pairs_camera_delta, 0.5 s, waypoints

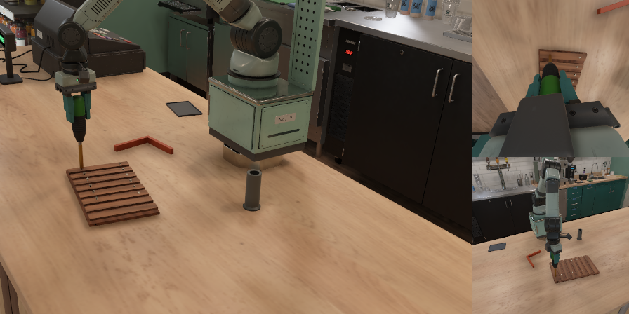R -429 -113 1535, -5 91 41, 77 -23 60, 36. Camera 736, 6 -91 -41

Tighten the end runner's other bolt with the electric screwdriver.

position x=+0 y=+3 z=+1 rotation rx=+0.0 ry=-0.1 rz=+0.2 grip=-10
